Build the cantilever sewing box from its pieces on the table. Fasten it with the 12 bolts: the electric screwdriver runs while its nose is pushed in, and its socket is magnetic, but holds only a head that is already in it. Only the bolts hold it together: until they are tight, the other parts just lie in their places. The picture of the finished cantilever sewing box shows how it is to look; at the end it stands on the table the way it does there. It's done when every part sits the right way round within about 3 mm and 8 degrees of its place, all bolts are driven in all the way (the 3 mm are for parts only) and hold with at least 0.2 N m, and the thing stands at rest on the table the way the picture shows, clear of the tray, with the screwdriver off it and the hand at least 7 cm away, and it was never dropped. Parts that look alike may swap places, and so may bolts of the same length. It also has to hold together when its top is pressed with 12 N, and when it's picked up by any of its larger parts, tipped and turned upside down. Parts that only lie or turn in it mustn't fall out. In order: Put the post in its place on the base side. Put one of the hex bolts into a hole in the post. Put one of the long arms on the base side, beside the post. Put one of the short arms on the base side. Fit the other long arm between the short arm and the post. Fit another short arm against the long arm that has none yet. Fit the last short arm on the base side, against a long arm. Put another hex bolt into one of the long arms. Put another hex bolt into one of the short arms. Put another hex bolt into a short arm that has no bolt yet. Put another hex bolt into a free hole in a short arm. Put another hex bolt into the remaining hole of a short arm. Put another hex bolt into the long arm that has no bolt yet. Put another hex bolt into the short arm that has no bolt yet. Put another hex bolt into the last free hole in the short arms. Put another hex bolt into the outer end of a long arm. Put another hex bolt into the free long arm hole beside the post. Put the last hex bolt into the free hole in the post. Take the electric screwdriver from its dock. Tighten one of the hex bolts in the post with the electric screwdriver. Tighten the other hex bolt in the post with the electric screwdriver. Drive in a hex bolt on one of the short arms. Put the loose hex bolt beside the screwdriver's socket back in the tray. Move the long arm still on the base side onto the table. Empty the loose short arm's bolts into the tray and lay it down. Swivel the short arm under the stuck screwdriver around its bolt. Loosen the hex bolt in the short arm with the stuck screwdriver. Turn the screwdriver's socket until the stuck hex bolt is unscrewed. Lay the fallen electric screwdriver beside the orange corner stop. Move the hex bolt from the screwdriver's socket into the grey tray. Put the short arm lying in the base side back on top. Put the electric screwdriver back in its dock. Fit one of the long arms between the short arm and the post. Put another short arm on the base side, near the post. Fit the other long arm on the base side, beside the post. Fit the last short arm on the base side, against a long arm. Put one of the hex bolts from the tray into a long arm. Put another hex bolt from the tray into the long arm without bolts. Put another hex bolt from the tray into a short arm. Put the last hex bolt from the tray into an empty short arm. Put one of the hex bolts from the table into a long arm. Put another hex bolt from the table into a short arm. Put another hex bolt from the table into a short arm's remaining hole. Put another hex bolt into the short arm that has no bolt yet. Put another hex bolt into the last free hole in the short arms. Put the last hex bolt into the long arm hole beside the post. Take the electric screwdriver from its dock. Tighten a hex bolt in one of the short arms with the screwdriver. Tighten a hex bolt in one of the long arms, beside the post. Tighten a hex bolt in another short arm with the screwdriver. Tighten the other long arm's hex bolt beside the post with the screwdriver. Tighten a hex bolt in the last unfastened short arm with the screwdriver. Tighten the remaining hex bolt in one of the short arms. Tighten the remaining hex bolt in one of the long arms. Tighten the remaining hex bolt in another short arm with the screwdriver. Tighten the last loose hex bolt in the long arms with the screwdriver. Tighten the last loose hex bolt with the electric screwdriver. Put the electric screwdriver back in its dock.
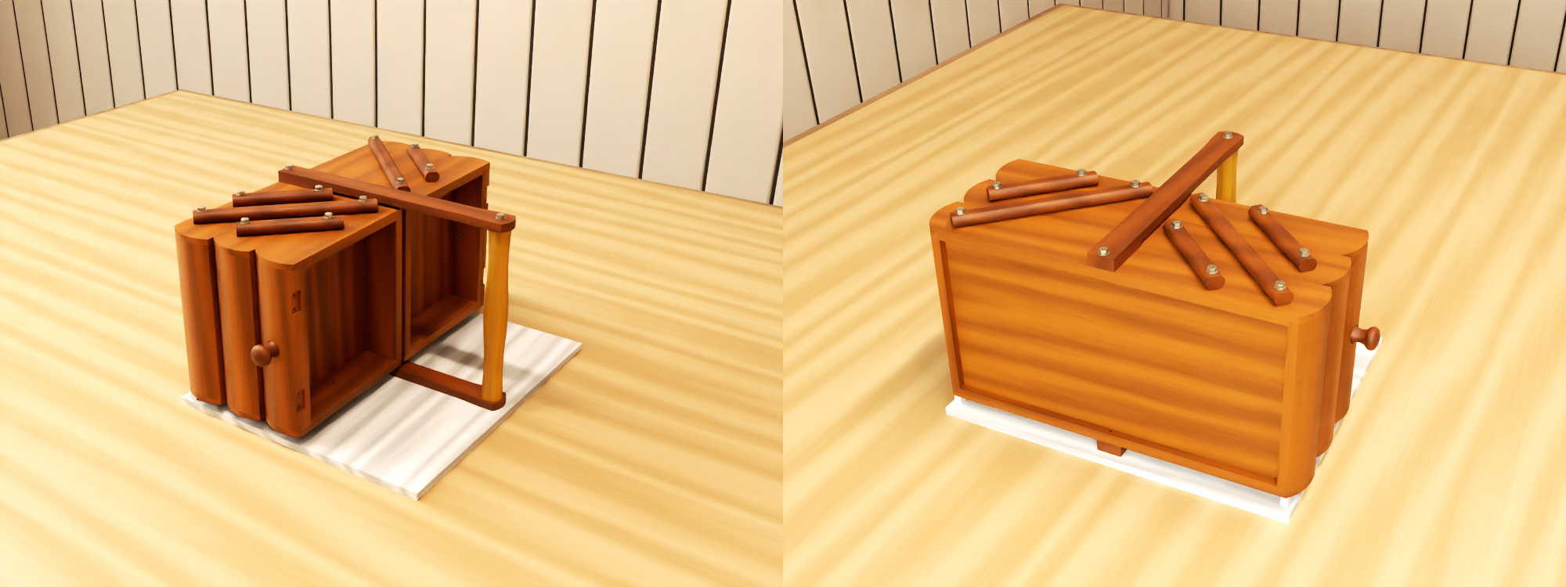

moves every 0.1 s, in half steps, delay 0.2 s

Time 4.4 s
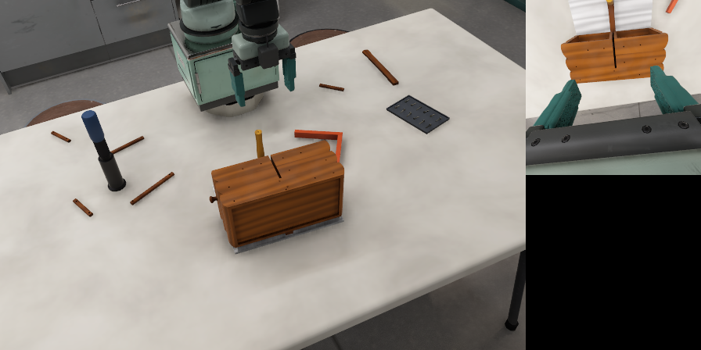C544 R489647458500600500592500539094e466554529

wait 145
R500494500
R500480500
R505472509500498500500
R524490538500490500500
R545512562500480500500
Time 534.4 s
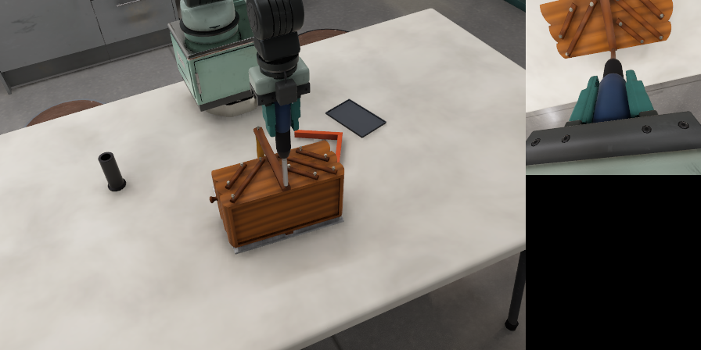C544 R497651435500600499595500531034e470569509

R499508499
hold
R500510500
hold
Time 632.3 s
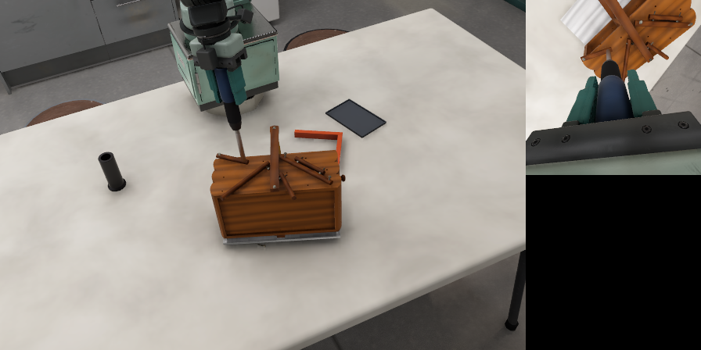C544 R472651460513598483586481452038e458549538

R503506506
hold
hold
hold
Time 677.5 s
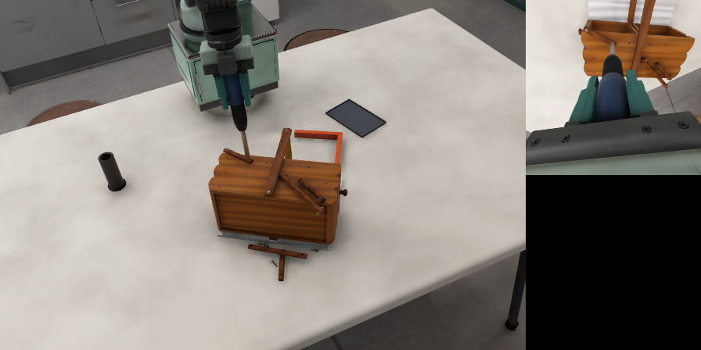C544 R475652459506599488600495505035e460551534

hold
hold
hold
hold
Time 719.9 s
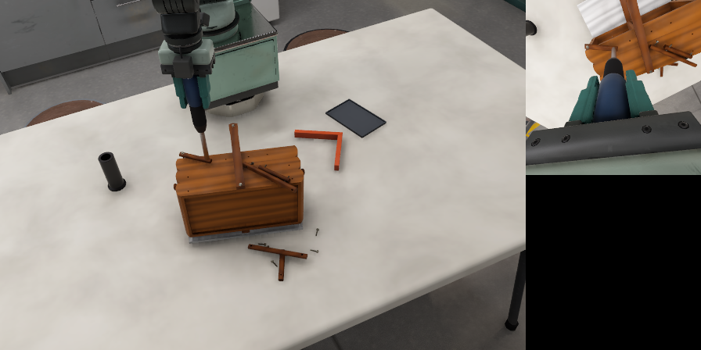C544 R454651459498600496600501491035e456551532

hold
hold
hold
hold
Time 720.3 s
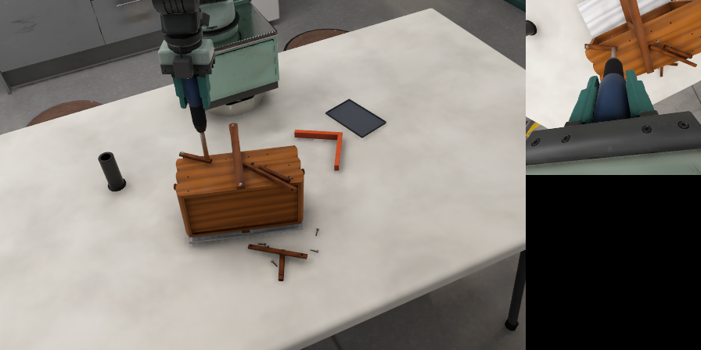C544 R454651459498600496600501491035e456551532

R501510501
R501512501
hold
hold
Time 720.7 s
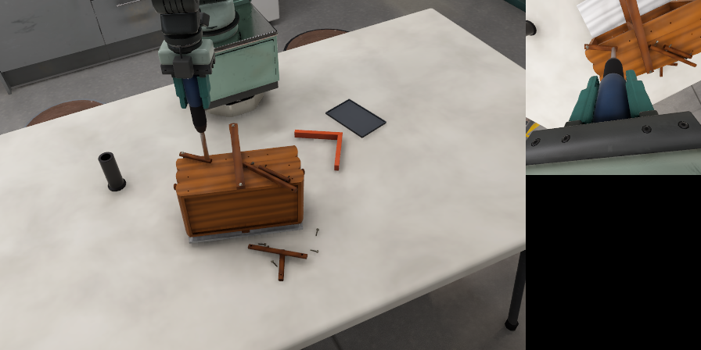C544 R454651459499600496600501491035e456551532

hold
hold
hold
hold
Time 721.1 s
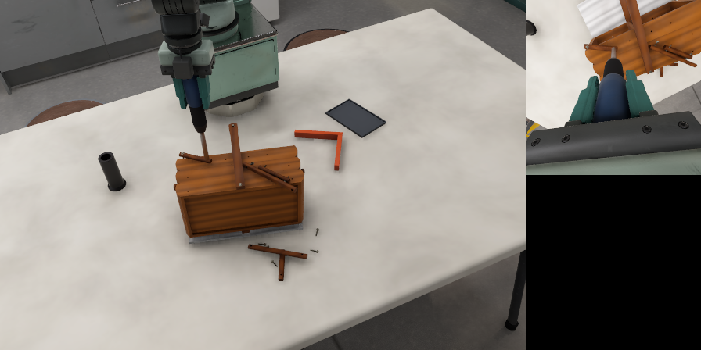C544 R454651459499600496600501491035e456552532

hold
hold
hold
hold
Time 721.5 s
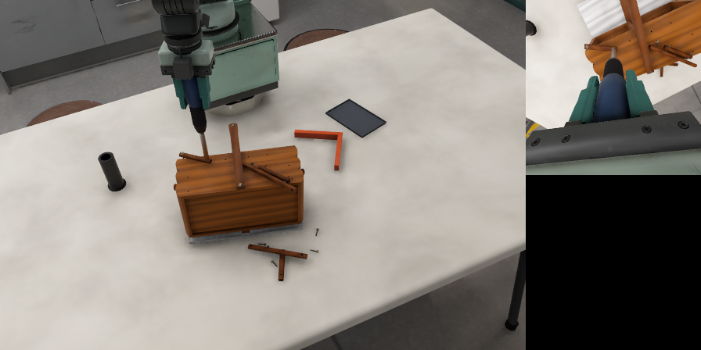C544 R454651459499600496600501491034e456552532

hold
hold
hold
hold
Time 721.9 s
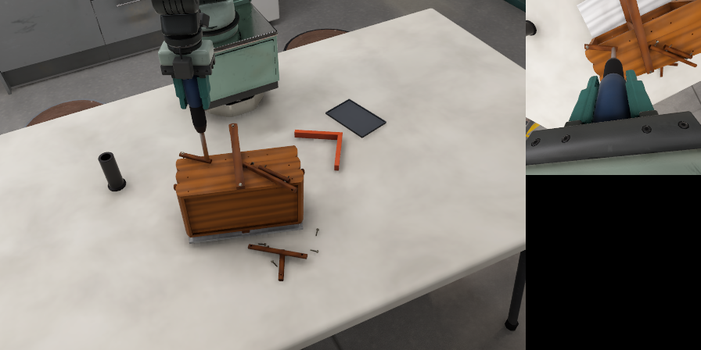C544 R454651459498600496600501491035e456552532

hold
hold
R503510503
R503512503
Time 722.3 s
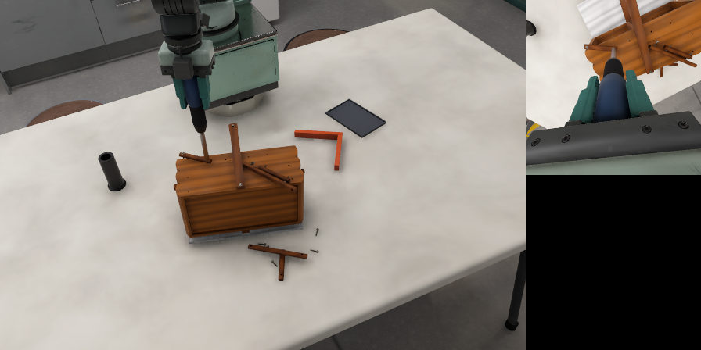C544 R454651459498600496600501491035e456552532

hold
hold
R504512502
hold
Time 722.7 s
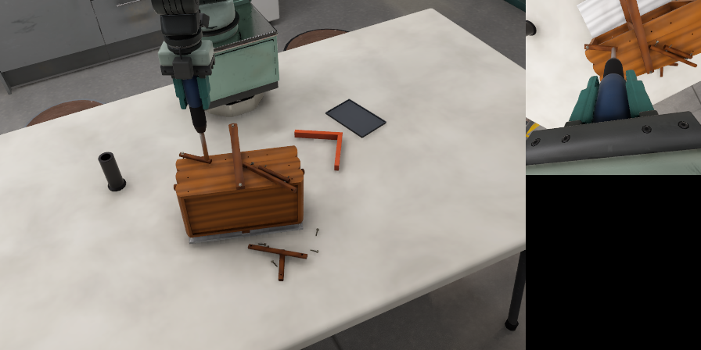C544 R454651459498600496600501491035e456552532

hold
hold
hold
hold
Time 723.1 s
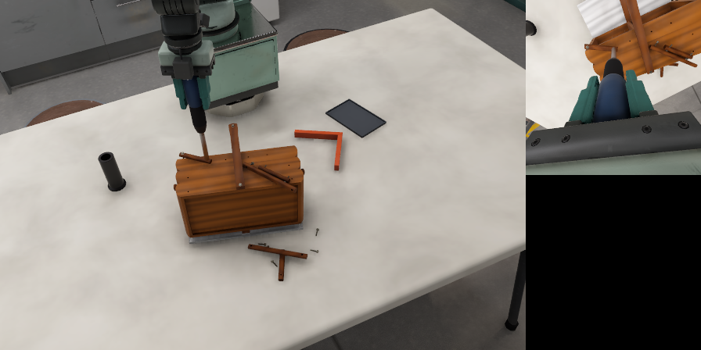C544 R454651459498600496600501491035e456552532

hold
hold
hold
hold
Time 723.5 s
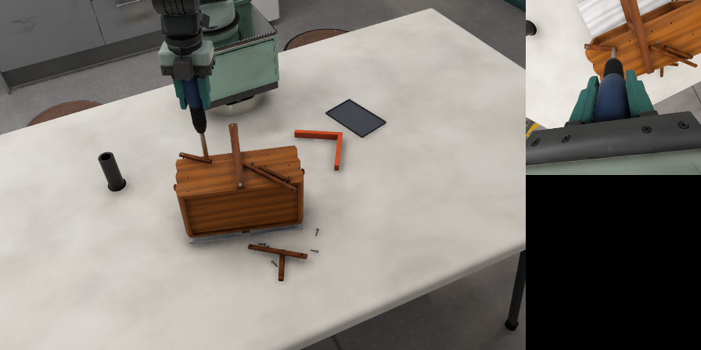C544 R454651459498600496600501491035e456552532

hold
hold
hold
R503514503
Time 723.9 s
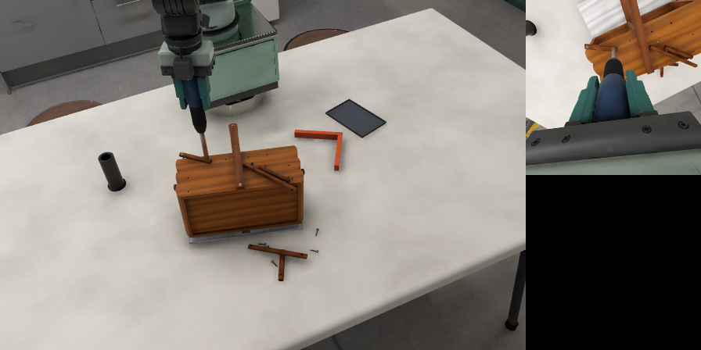C544 R454652459498600496600501491035e456552532

hold
R504514502
hold
hold
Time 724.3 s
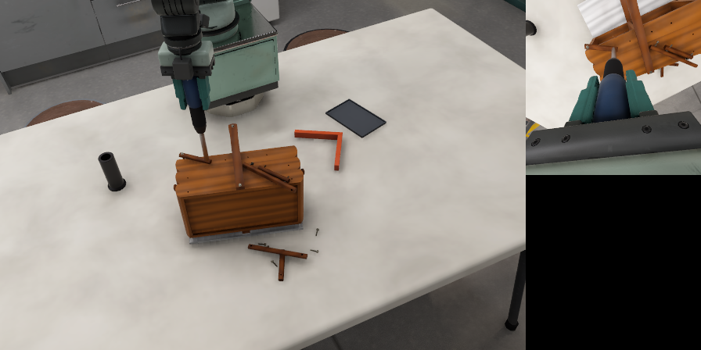C544 R454652459498600496600501491035e456552532

hold
hold
hold
hold
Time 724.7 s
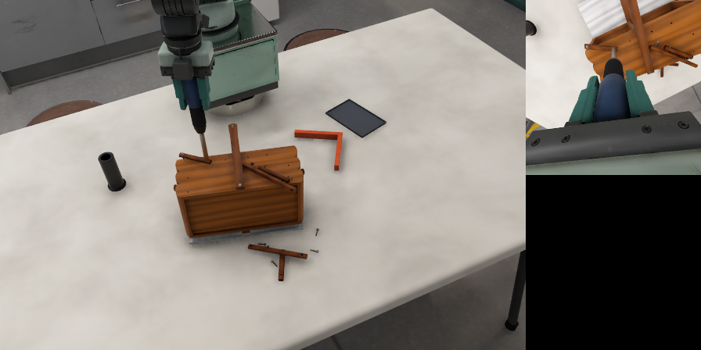C544 R454652459498600496600501491035e456552532

hold
hold
hold
hold
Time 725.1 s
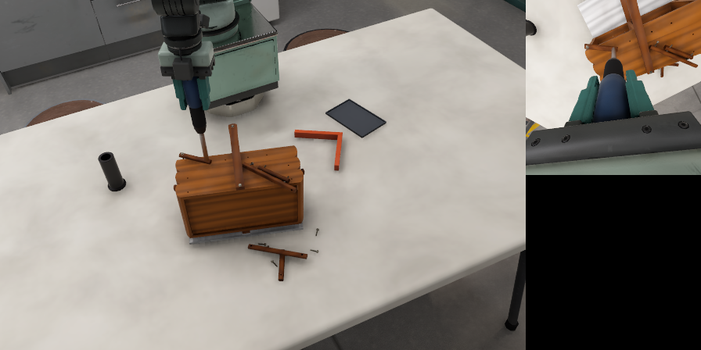C544 R454652459498600496600502491035e456552531

hold
hold
hold
hold
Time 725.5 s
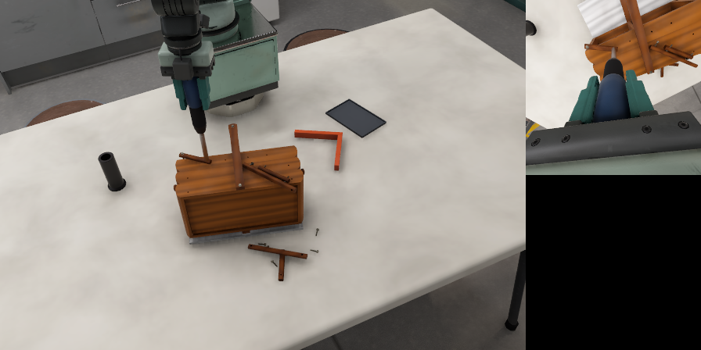C544 R454652459498600496600501491035e456552532

R504514502
R506516503
hold
R506516503
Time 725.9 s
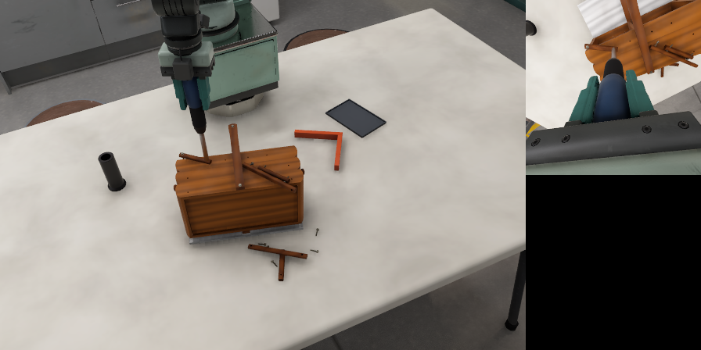C544 R454652459498600496600501491035e456552531

hold
hold
hold
hold
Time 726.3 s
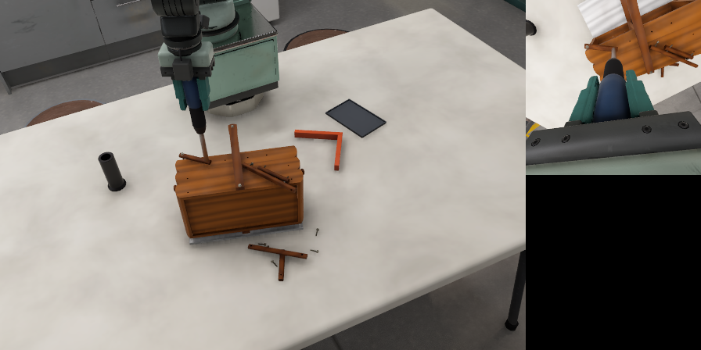C544 R453652459498600496600502491035e456552531

hold
hold
hold
hold
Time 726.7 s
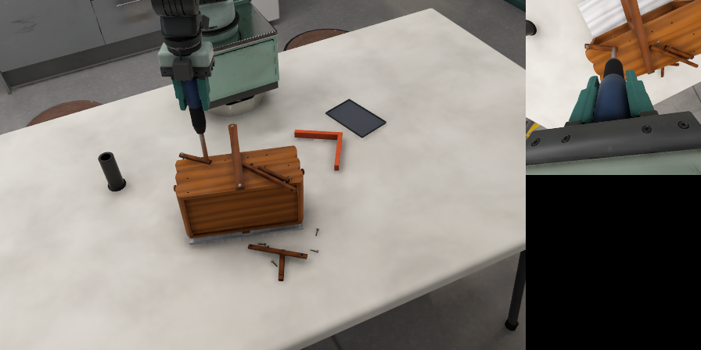C544 R453652459498600496600502491035e456552532

hold
hold
hold
hold
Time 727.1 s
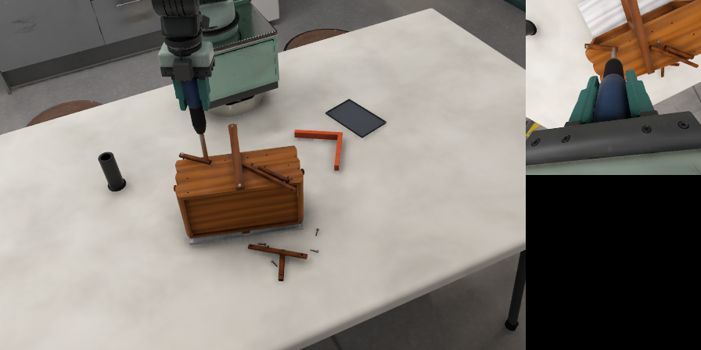C544 R453652459498600496600502491035e456552531

hold
R506516503
hold
hold
